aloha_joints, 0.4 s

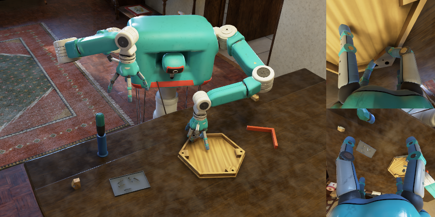R joints 91 63 -53 101 -73 111 153, 433 -244 358, 0 0 -100, 0 100 0, 126, tips 0 -73 123, 72 0 123, 0 72 123, -72 0 123. L joints 75 33 -85 104 -104 77 22, 378 74 30, -2 -1 -100, 41 -91 0, 34, tips 0 23 123, 81 0 120, 0 -24 123, -75 0 122. Torso joints 411. Base. Camera 1599 -330 1104, -80 16 -58, 16 99 4
[1.313, 0.571, -1.484, 1.822, -1.812, 1.338, 0.388, 0.27, 0.000, 0.023, 0.123, 0.081, 0.000, 0.120, 0.000, -0.024, 0.123, -0.075, 0.000, 0.122, 1.589, 1.097, -0.921, 1.764, -1.274, 1.934, 2.665, 1.00, 0.000, -0.073, 0.123, 0.072, 0.000, 0.123, 0.000, 0.072, 0.123, -0.072, 0.000, 0.123, 0.411, 0.000, 0.000, 0.000]

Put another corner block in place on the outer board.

[1.307, 0.574, -1.482, 1.827, -1.817, 1.332, 0.398, 0.16, 0.000, 0.006, 0.114, 0.085, 0.000, 0.117, 0.000, 0.000, 0.110, -0.075, 0.000, 0.121, 1.588, 1.098, -0.921, 1.764, -1.274, 1.934, 2.665, 1.00, 0.000, -0.073, 0.123, 0.072, 0.000, 0.123, 0.000, 0.072, 0.123, -0.072, 0.000, 0.123, 0.411, 0.000, 0.000, 0.000]
